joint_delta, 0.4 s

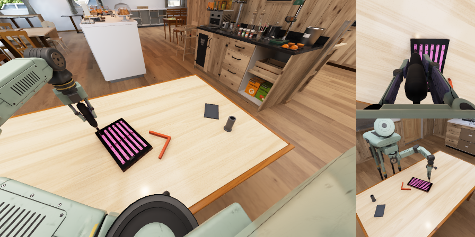R joints -58 111 88 79 70 96 -43, 775 167 170, 0 0 -100, 37 -93 0, 31. Torso joints 579. Base. Head -26 45. Camera 228 -36 551, 63 -31 -71, -44 -90 0

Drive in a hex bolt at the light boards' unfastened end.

R500496501500499498503470
